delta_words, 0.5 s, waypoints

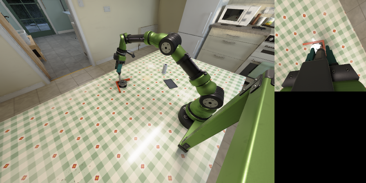R -152 396 615, -33 94 -12, -38 -2 93, 37. Camera 547, 0 73 69, 100 0 0

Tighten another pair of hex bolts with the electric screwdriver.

R right 3 up 1 tipaway 1 tipright 4 close 37
